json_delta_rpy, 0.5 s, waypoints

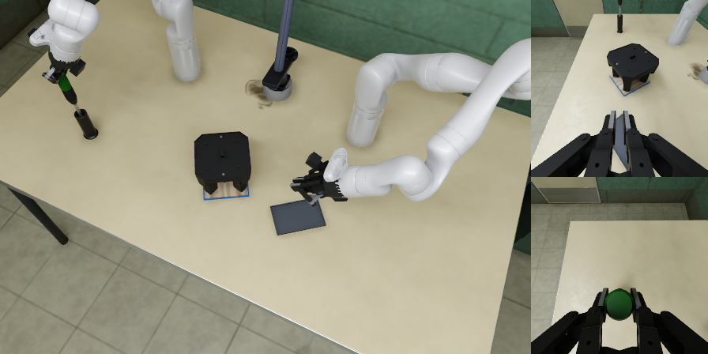R 441 -473 1043, 0 -54 -84, -100 0 0, 31. L 445 264 985, 0 -76 -64, -100 0 0, 10. Camera 1017 433 1987, -47 -22 -85, -43 90 1

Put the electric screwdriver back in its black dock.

{"right": {"position": {"x": -0.2, "y": 0.1, "z": -52.0}, "rotation": {"roll": 0.1, "pitch": 0.0, "yaw": 0.1}, "grip": 0.00}, "left": {"position": {"x": 0.0, "y": -0.1, "z": 0.0}}}
